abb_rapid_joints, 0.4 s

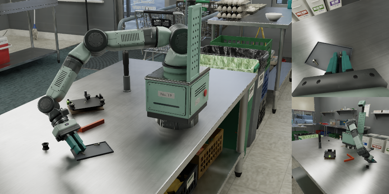R joints -35 85 28 63 17 66 47, 211 452 21, -78 17 -60, 22 98 0, 15. Camera -629 1469 713, 44 -83 -35, -88 -47 -2
MoveAbsJ [-34.9,84.8,27.7,63.0,16.9,65.5,46.9], vmax, fine, tool0;
g_MoveTo 14.9;

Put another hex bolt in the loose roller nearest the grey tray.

MoveAbsJ [-35.0,85.0,27.7,62.8,16.9,65.6,46.9], vmax, fine, tool0;
g_MoveTo 6.8;
